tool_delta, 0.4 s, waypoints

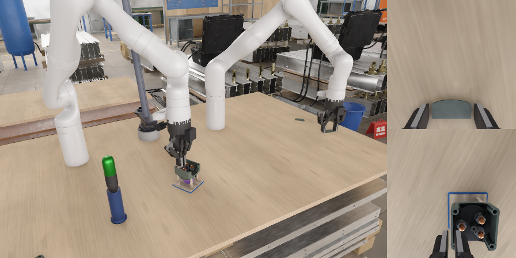R -58 487 804, -1 100 -2, 59 2 81, 8. L 614 583 1202, 0 100 0, 98 0 22, 54. Camera 605, -1 43 90, 100 3 0

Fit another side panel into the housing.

R500500500500500500501 L499500501500500499485
